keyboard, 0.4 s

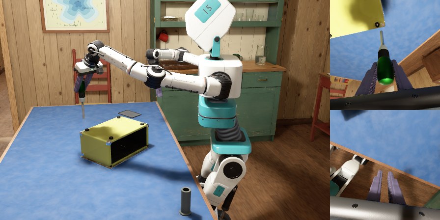R -28 593 2014, 17 98 7, -43 0 90, 15. L -417 452 1621, -42 84 36, -64 1 -77, 38. Base. Camera 829, 0 33 95, 100 -1 0

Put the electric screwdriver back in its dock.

R> a1 s1 L> s2 x37 B 0 0 0.3
